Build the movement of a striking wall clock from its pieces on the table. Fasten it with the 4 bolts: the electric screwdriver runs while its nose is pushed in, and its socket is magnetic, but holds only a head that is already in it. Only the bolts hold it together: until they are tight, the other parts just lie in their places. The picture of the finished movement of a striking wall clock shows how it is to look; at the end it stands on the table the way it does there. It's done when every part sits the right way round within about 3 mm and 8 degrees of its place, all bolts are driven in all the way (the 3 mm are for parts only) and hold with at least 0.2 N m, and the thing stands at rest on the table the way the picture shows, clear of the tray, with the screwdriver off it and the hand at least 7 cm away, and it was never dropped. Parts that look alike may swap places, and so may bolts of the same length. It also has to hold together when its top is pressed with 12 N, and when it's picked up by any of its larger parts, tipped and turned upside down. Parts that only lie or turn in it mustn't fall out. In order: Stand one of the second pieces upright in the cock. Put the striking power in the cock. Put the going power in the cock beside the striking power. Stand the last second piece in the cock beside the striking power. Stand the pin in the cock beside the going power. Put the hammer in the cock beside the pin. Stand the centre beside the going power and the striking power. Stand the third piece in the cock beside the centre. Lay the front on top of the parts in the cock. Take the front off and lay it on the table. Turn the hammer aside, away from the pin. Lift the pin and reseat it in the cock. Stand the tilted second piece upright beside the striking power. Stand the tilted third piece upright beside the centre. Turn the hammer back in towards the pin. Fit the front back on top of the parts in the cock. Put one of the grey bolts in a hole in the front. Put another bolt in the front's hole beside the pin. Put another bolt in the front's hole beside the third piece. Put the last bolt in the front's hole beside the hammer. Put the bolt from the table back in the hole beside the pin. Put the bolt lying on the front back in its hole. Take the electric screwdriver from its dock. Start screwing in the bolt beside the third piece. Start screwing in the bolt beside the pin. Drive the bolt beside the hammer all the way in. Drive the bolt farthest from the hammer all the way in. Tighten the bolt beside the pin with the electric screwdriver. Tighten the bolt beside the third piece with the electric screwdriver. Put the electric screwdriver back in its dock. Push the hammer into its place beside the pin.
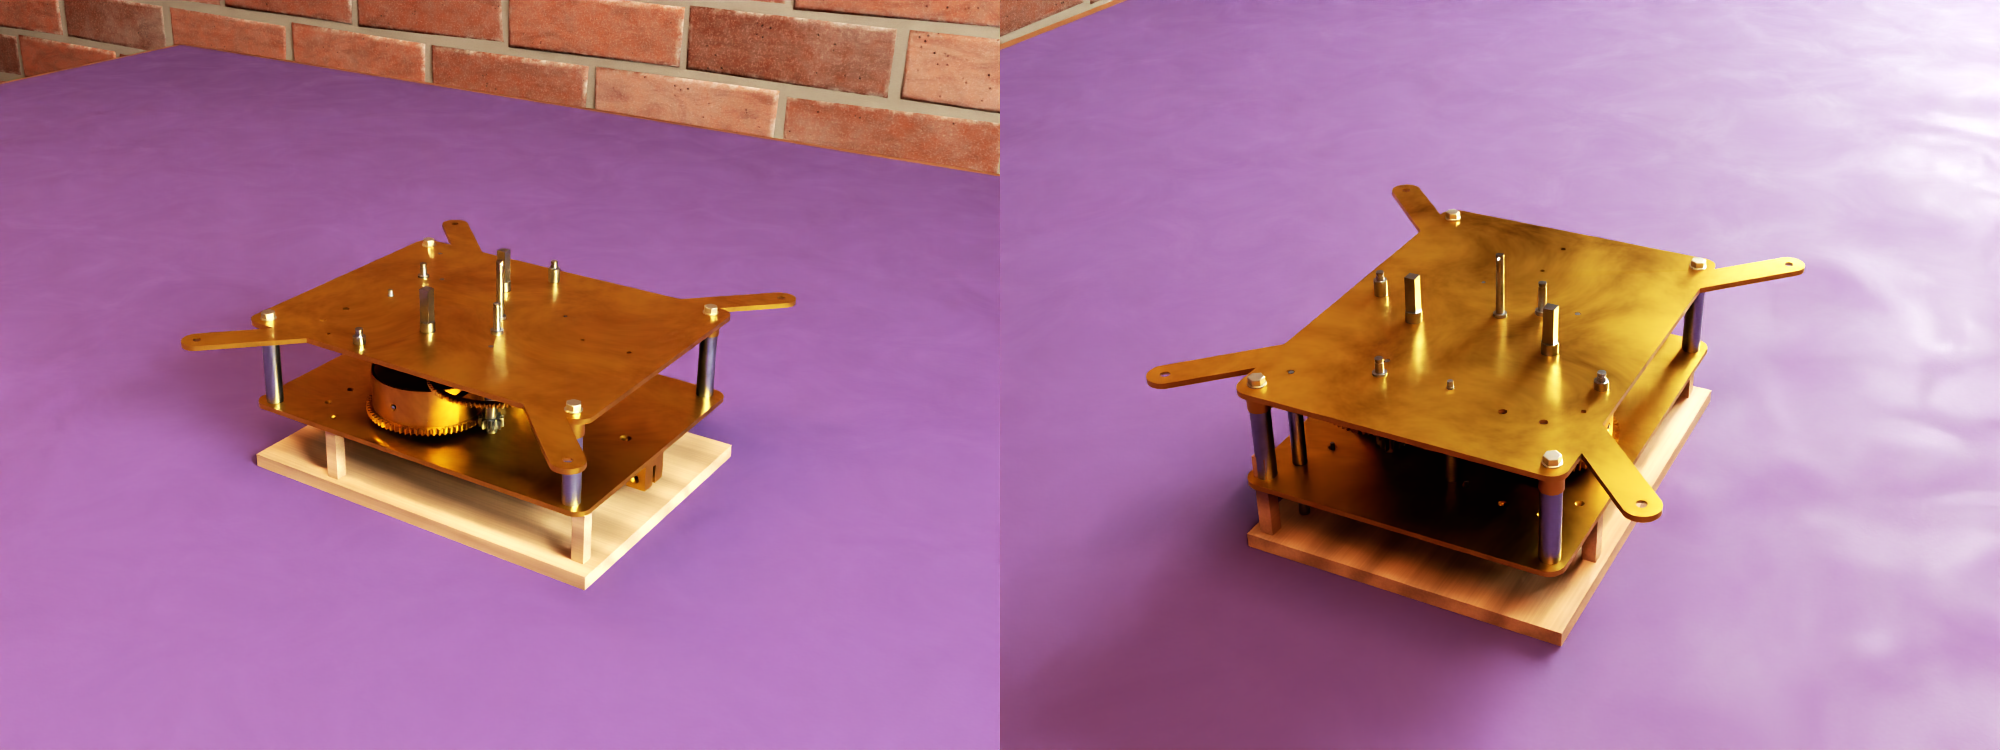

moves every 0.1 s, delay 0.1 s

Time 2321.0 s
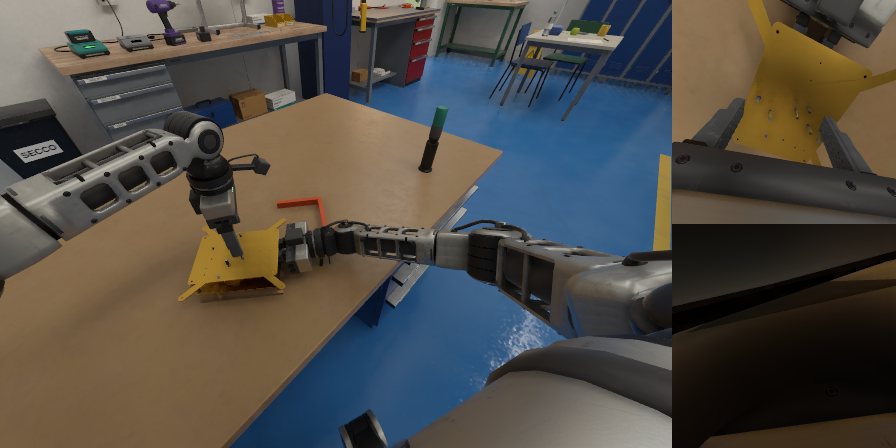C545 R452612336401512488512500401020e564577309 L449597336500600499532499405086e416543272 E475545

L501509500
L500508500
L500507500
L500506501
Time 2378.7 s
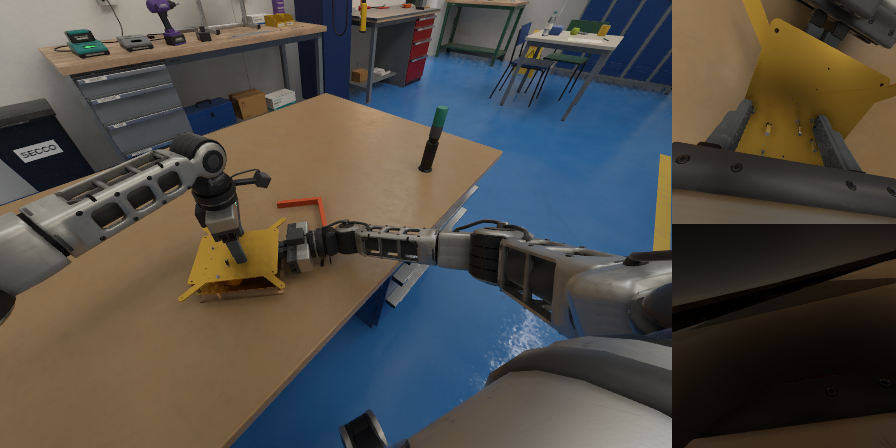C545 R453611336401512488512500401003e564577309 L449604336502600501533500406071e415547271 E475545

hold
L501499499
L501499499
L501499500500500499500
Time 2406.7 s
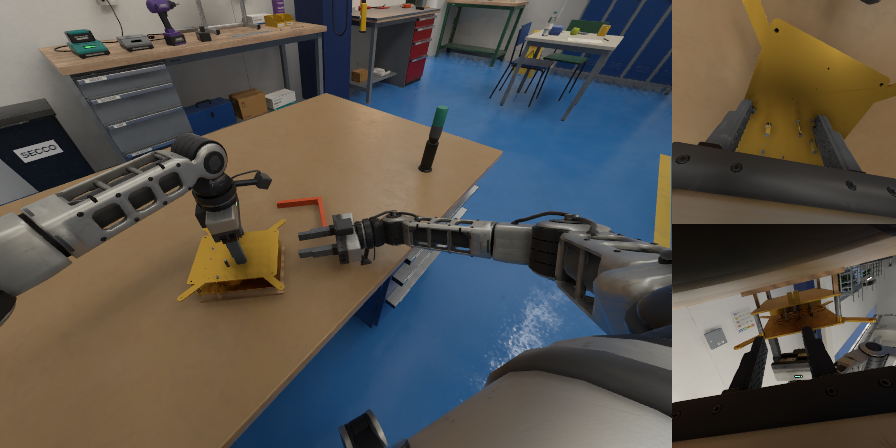C545 R479608340401511488512500401041e584570306 L448604335502600501532500405071e415547271 E475545

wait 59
L501500500
Le499496501
hold
hold
hold
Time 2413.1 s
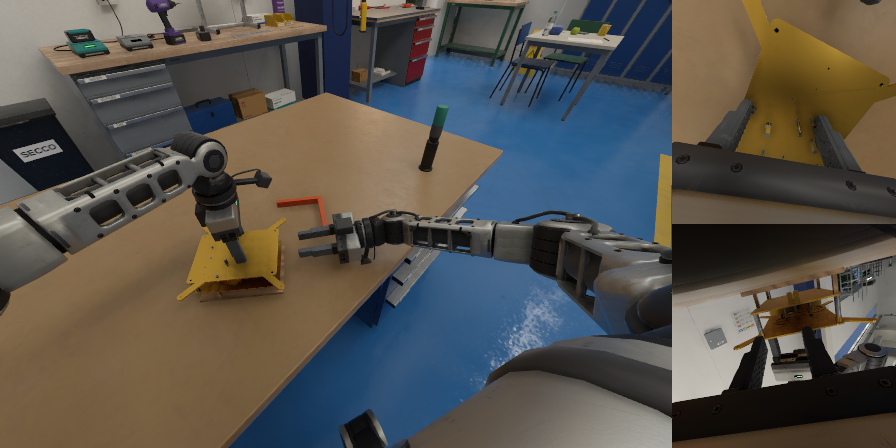C545 R479607340401511488512500401041e584570306 L449604335501600500532500405071e415545271 E475545

hold
hold
hold
hold
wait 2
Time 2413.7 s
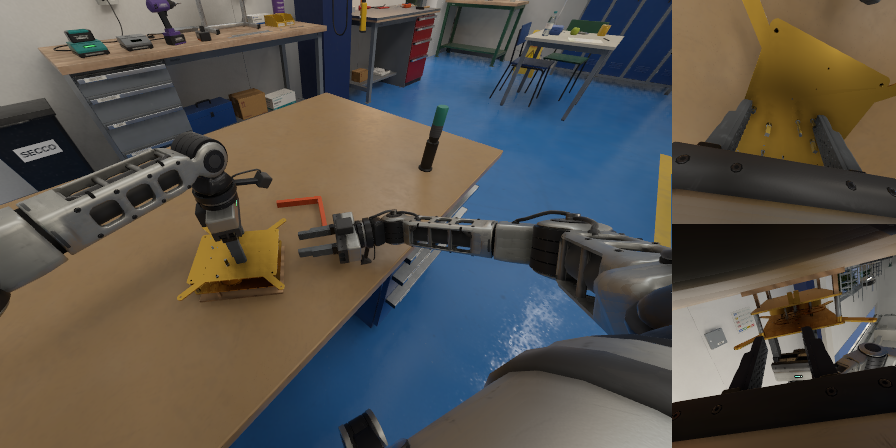C545 R479607340401511488512500401041e584570306 L449604335501600500532500405071e415545271 E475545

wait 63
L500499500
L500498500500500499515
hold
L500499500500500500500
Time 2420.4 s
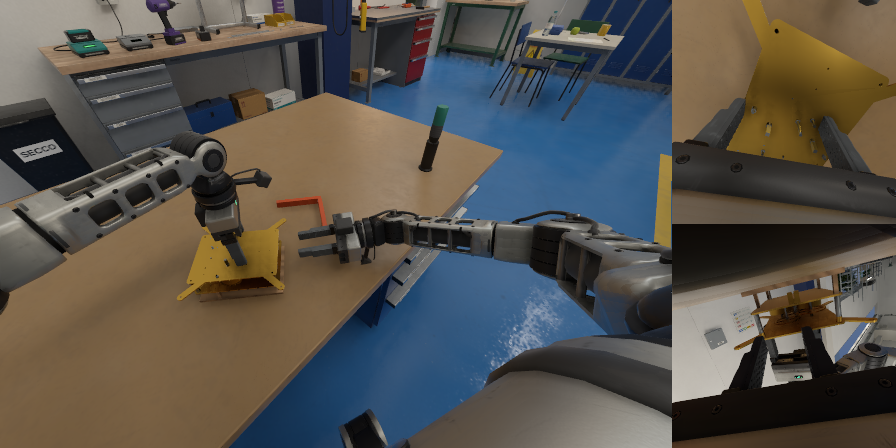C545 R479607340401511488512500401041e584570306 L449604335502600501532500405085e415545271 E475545

hold
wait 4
L500495500
L501485500
L500477500
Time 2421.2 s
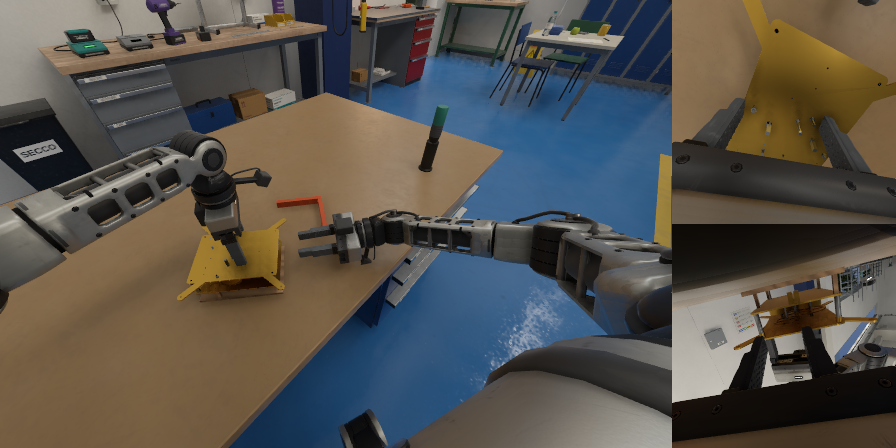C545 R479607340401511488512500401041e584570306 L449603335502600501532500405086e415545271 E475545

L498474499
L495474498
L493477498
L494483498
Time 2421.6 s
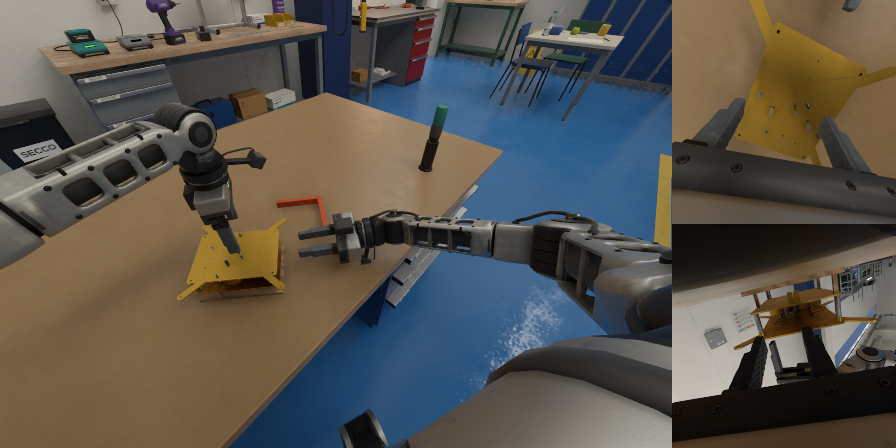C545 R479607340401511488512500401041e584570306 L448592335502600501532500405086e413540271 E475545

L497492499
hold
hold
hold
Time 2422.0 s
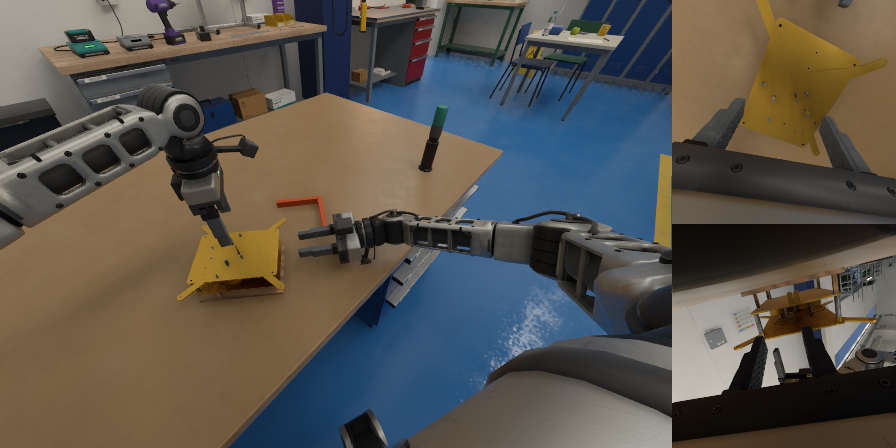C545 R479607340401511488512500401041e584570306 L446587335502600501532500405086e412538271 E475545

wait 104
R500500500500500500505
R499496500500500501500 L497495499
R497491500500500502510 L493487499
R495483501500500503500 L490482499
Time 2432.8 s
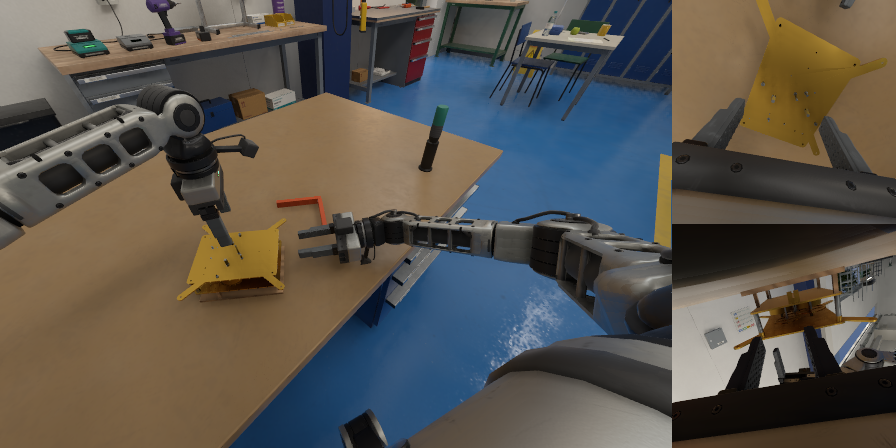C545 R479606340401511488512500401046e584569306 L446587334502600501532500405086e411538270 E475545

R492476503499500504510 L489481499
R491472504499500505500e498492505 L490481499
R491471503499500505505 L491481499
R492475502500500504500 L494487499
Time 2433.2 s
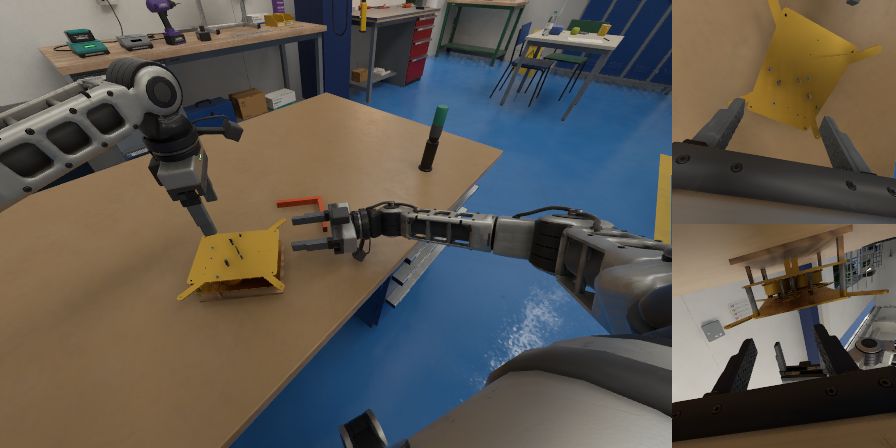C545 R476597341401505488512500401065e584568307 L442579334502600501532500405086e409534269 E475545

R494483501499500503513 L497495499
R496490500484500500500
R499496499464500497503
R500499499452500495500
